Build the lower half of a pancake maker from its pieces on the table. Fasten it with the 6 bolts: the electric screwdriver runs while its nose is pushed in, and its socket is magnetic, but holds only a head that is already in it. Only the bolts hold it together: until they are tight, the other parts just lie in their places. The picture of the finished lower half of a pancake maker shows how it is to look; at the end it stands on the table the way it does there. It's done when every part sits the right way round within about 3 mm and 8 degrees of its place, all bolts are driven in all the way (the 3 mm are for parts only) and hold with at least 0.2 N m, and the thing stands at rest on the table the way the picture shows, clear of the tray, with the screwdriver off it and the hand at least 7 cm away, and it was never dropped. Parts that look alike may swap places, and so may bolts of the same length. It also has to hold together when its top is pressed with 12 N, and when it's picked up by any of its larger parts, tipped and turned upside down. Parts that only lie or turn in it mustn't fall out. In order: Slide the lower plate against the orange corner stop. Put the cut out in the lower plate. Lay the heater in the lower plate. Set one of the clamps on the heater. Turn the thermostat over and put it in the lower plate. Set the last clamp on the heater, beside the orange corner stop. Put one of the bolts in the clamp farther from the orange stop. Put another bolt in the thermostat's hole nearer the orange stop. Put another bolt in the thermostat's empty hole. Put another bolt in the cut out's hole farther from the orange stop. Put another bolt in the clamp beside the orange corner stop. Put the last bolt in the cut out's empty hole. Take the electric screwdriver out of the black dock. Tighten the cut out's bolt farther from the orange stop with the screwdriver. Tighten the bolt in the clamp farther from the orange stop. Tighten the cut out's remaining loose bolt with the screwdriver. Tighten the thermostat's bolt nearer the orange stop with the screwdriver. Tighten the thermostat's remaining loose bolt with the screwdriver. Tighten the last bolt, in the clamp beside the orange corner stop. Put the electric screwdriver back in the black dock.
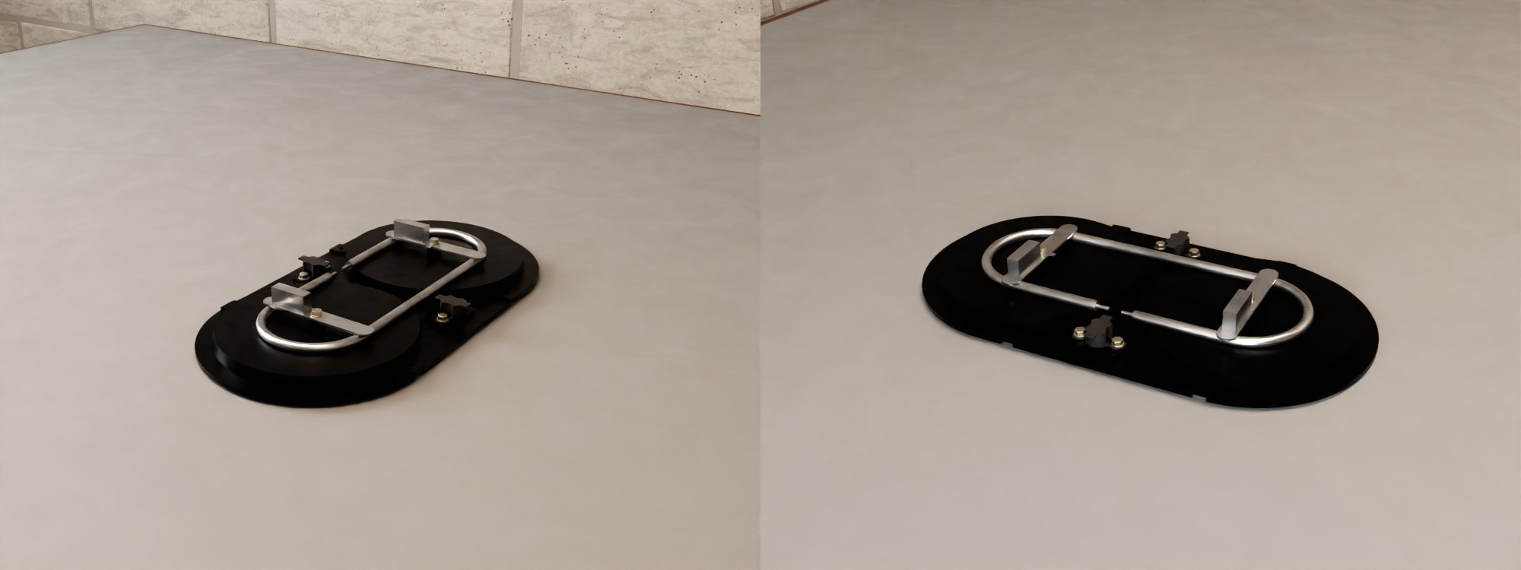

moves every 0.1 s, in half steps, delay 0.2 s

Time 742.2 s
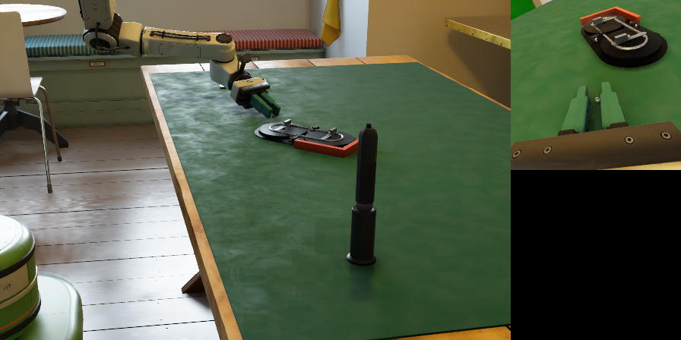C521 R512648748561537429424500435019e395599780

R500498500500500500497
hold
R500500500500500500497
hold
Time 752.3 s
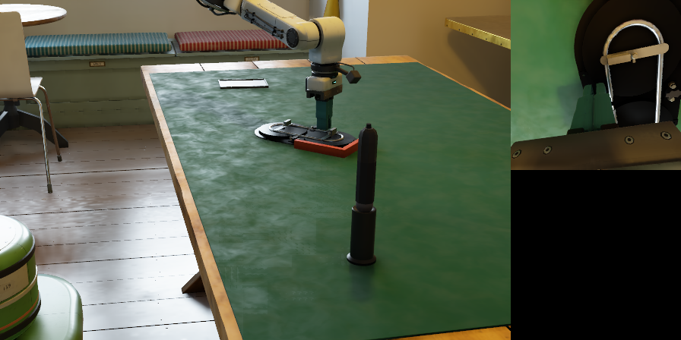C521 R542648712501600499446500416005e476570765

hold
hold
hold
R500500500
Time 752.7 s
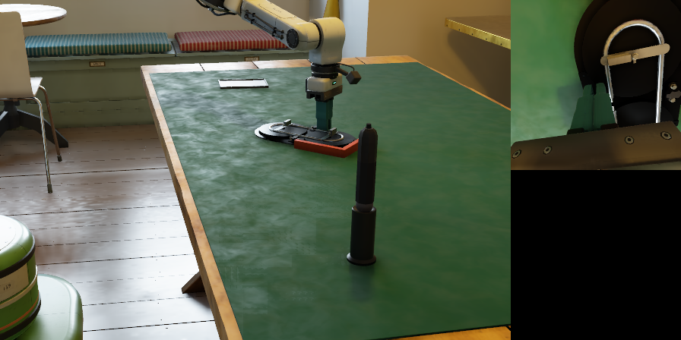C521 R542648712501600499446500416005e476570765

hold
R500502500
R500504500
hold
hold
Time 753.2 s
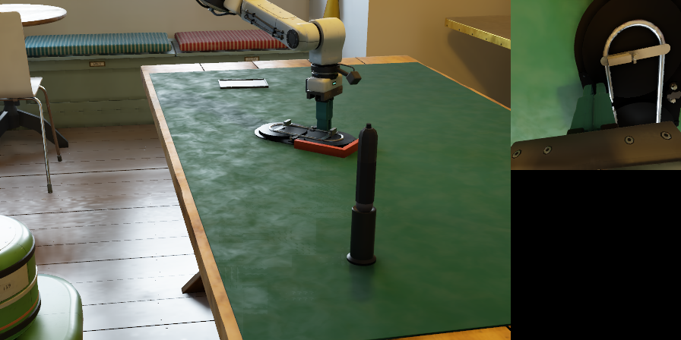C521 R542648712501600499446500416005e476570765

hold
hold
R499502502500500500514
R499502502500500500506
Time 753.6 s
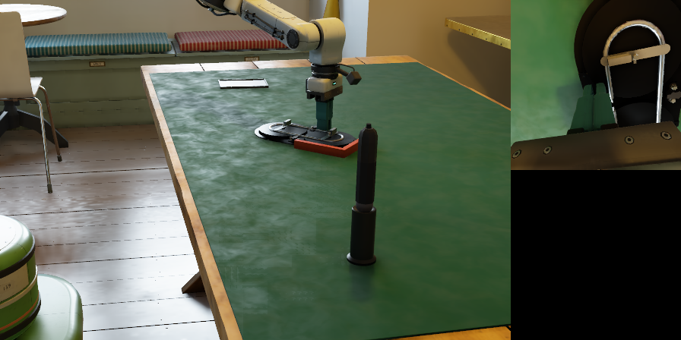C521 R542648712501600499446500416005e476570765

hold
hold
hold
R497500497500500500497
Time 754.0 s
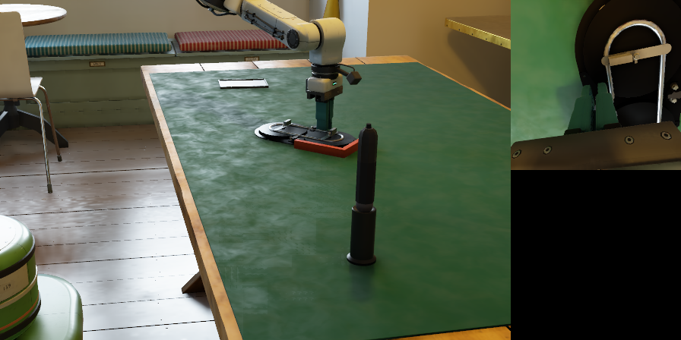C521 R542648713501600499446500416014e476570765

R500496500501500498497
R499490502
R497482501500500500500
R493476502
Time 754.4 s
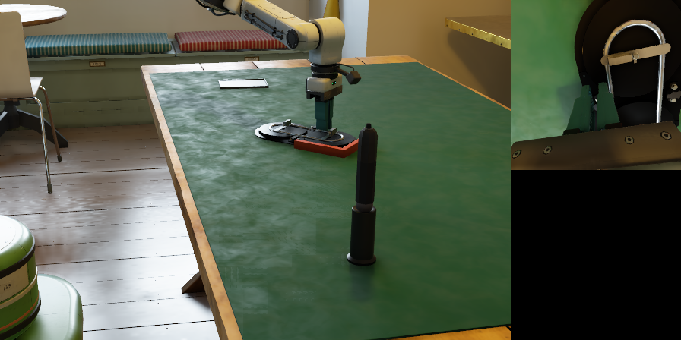C521 R542648712502600499446500416011e475570765

R487470506501500503500
R486470509
R486476509501500503500
R489486506
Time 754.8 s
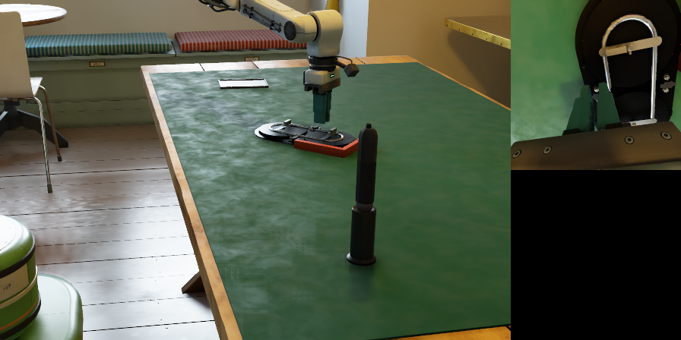C521 R540642714501600500446500416011e475567768

hold
hold
hold
hold
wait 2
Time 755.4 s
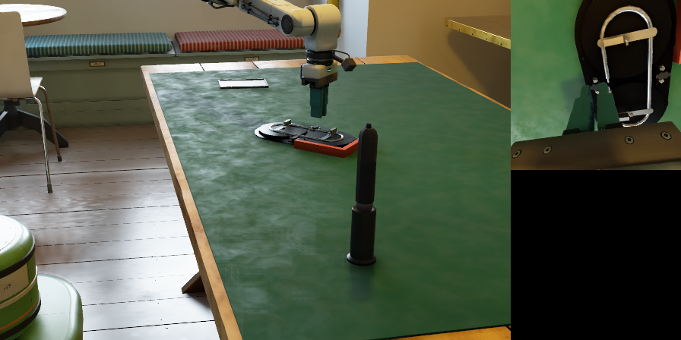C521 R538640714500600500446500416011e474566769

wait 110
R500498500
R500490500
R500476500e498484499
R500462500e499468497
R500452500e499452497
R500446500e501442498
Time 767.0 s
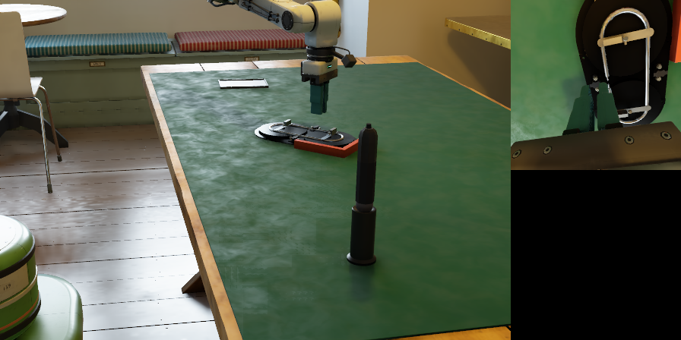C521 R538637714500600500446500416011e474565770

R500436500e500434500
R498430499e499430497
R498428499e495428496
R500430500e494428493
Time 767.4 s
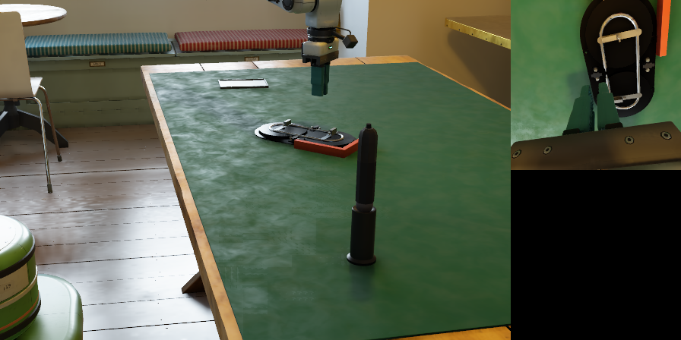C521 R538623714500600500446500416011e475550770

R500434500e493430491
R500440500e492436488
R500450500e488446487
R500464500e488458487
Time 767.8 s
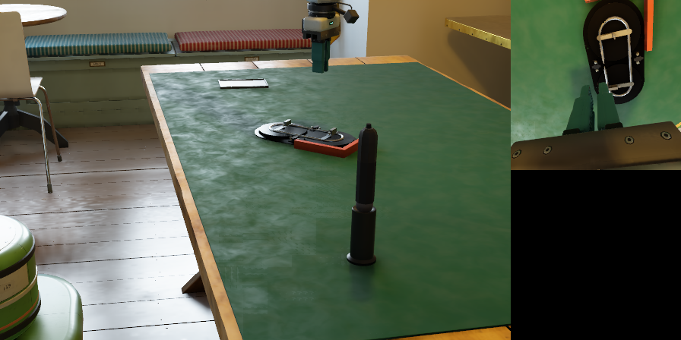C521 R538611714500600500446500416011e475540771

R498478499e488472487
Re490486487
hold
R499500502
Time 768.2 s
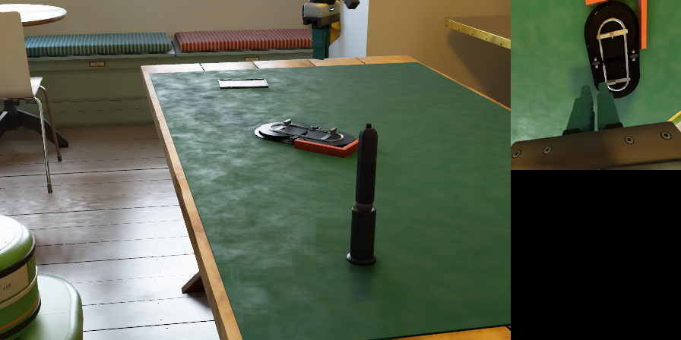C521 R538604714500600500446500416011e475531770

hold
hold
hold
B500498500
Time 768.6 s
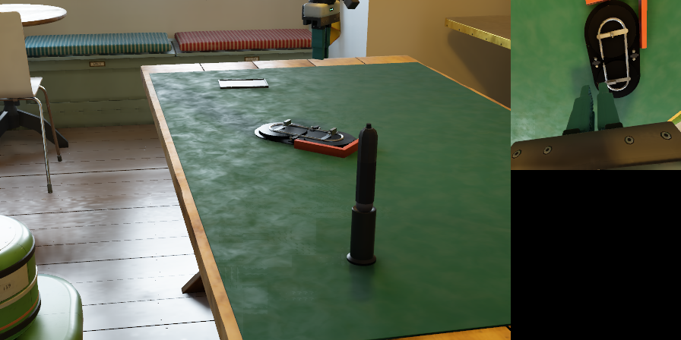C521 R538604714500600500446500416011e474531770

B500491500
B500480500
B501470500
B501462500
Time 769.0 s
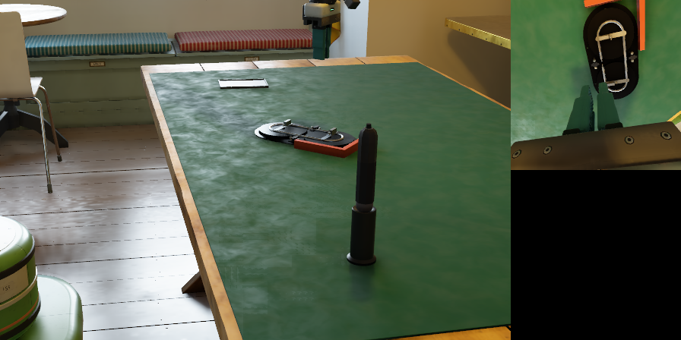C521 R539604710500600500446500416011e475531765

B500454500
B500447500
B501443500
B501440500
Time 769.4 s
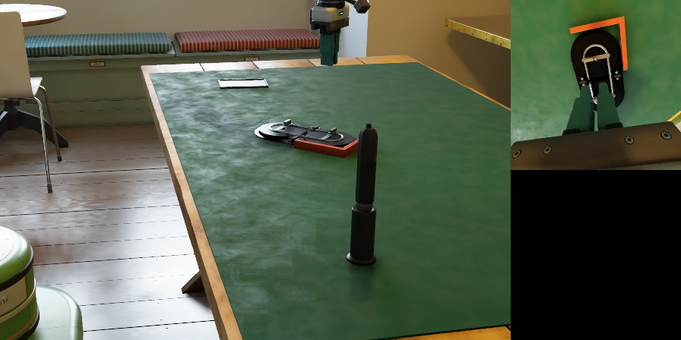C521 R543604691500600500446500416011e479531746

B501439500
B501440500
B501442500
B501447500
